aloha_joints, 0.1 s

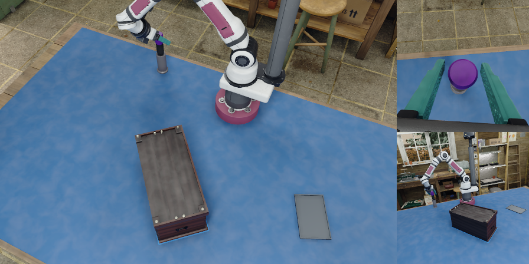R joints 78 31 106 -63 78 -66, -71 -358 159, -63 11 -77, 17 98 0, 54. Camera 835 221 1068, -51 -24 -82, -42 91 0
[1.363, 0.546, 1.850, -1.092, 1.359, -1.146, 0.67]

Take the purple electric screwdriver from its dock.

[1.365, 0.549, 1.845, -1.092, 1.361, -1.150, 0.17]
